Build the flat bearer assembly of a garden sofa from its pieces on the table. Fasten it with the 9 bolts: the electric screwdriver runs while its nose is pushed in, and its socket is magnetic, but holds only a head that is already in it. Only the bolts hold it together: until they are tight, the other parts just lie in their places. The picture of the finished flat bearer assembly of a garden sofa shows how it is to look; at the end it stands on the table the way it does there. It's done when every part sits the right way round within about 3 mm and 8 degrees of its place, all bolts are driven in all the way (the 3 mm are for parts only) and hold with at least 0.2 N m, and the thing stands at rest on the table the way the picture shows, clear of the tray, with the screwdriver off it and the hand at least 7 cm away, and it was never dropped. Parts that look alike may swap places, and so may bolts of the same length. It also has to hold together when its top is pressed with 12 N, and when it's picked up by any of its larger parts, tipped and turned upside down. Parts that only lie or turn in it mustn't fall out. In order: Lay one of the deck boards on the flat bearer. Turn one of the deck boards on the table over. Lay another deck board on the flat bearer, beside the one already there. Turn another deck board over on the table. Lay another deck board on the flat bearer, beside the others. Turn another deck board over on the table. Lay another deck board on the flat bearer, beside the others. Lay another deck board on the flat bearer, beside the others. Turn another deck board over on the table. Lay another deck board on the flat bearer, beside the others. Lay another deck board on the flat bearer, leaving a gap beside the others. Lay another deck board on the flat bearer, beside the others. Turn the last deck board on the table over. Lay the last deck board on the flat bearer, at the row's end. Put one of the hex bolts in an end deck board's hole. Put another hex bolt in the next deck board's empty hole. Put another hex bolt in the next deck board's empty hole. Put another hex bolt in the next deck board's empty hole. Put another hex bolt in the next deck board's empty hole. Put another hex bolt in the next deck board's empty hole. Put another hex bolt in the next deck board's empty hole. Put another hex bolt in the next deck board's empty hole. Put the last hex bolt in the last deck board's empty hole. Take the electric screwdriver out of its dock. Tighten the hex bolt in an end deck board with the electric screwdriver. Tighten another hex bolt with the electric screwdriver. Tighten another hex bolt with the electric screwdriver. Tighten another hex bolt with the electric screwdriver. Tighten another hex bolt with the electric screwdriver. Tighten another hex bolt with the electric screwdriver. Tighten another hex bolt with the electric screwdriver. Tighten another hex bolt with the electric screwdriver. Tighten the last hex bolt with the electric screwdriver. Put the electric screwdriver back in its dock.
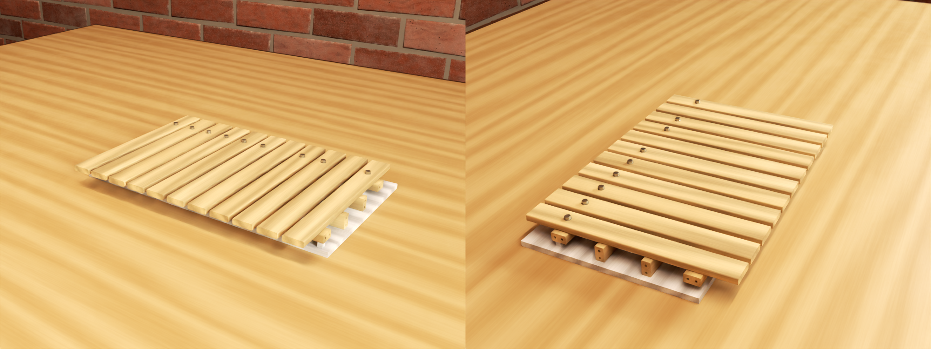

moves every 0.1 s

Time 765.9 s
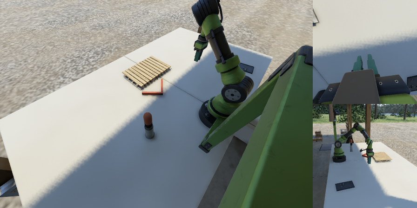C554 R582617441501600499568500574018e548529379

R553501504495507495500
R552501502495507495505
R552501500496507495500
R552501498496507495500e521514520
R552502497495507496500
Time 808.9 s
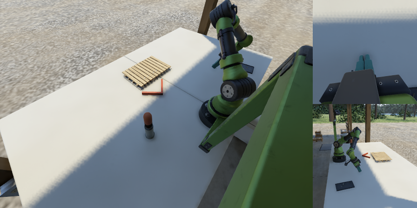C554 R611629436464591521551501586006e572537396

R492512501
R498508500
R500505500500500500514
R501502500500500500506
hold
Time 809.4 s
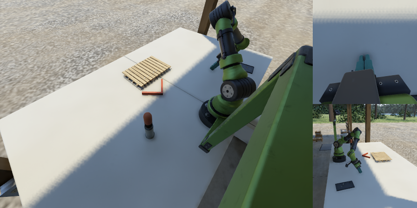C554 R610632437464591520550501586010e572538396

R500500500
hold
hold
hold
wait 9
R500498500
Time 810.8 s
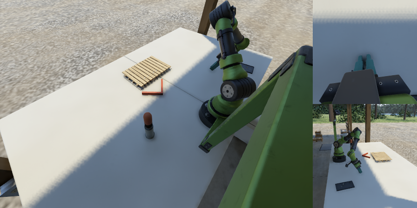C554 R610632437464591520550501586012e572538396

R500495500
R500492500498500498500
R500491499496500495505
R501493500495500491500
R502497500493500487504
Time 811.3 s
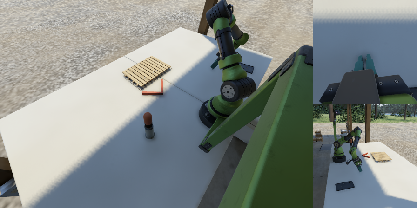C554 R610628436470594516551501586012e567537395

R502500499491500484500
R502500498490500484500
R503500498490500484500e472518499
R503501499490500484504
R502501499490500484500
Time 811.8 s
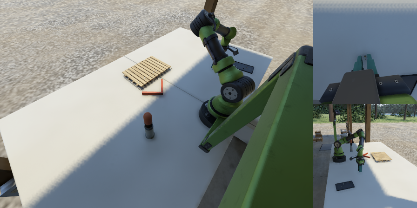C554 R612628436502600497551501586016e553545394

R502500499491499484505
R502500499490499483500e477525499
R502500499490500483507
R502499499490500484500
R502498498490500484500
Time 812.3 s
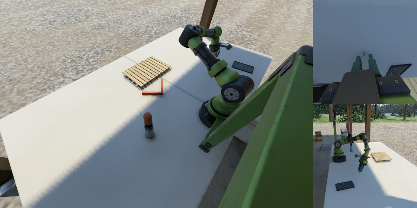C554 R613628435532592480551501586023e542557393

R502498498491500484500e486528499
R501498499491500484503
R502498499490500484500
R502498499490500484500
R501497499490500484500
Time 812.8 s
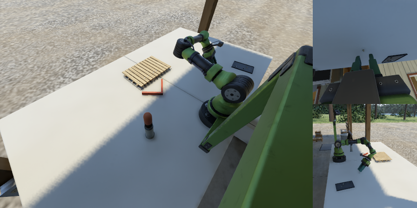C554 R614626435558574465551501586026e537571392

R501496500490500483503
R501497500491500484500e498527500
R501497499491500485500
R500498499493500488500
R500498500495500492500
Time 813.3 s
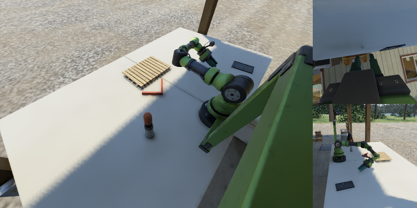C554 R614624435575550456551500586029e536583392

R500499500497500496500
hold
hold
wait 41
R500501500500500500496
R500503500
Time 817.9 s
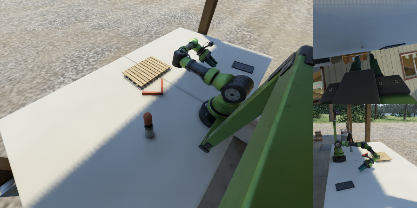C554 R614624435576548455551501586029e536584392

R499507500500499500486
R499510500
R499511499500499500496
R499509500
R499507500
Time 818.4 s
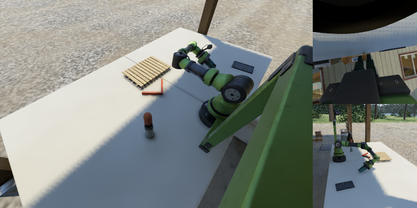C554 R614629435576548456550501587013e536587392

R499504500e499506499
R500502500
R500501500
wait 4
R500500500500500500487
hold
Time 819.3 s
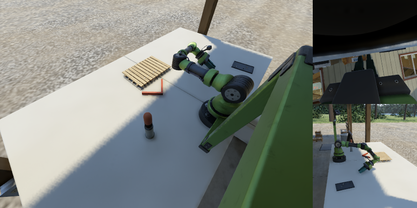C554 R614630435576548456550501587013e536588392

hold
hold
hold
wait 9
R499498500
R498494500
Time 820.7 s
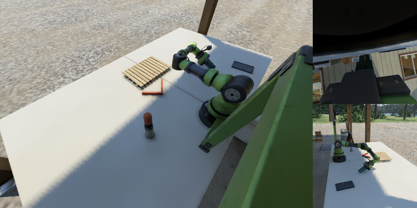C554 R614630434576548456550501587006e536588392

R494490500502500502500
R486486499504500506500
R475484498505501510500
R463485497507501513500
R456487496509501515500e482470481
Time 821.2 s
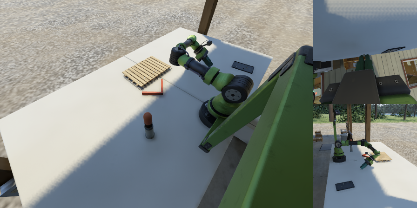C554 R603623434569561460550500587006e531577388

R454489495510501516500
R453491495510501516500
R452493496509501516500
R452495497509500517500e489477478
R452496497510500517500
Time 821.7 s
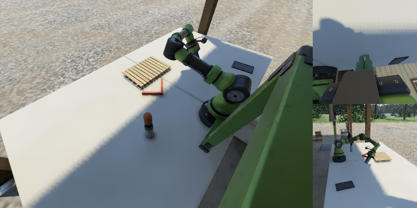C554 R581619431549582471551500586006e523562375

R451496496510500517500
R451496496509500516500e491483475
R452497496509500516500
R451497495510500517500
R451496495510500517500e492490473
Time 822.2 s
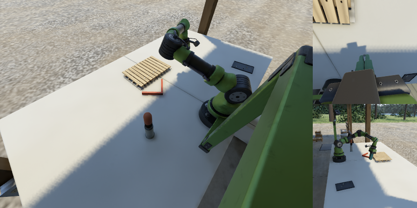C554 R552617429518598490551500586006e518553361

R451497495510500516500
R451498495509500516500
R451499495509500517500e493500475
R452501496510500517500
R454504496510500516500
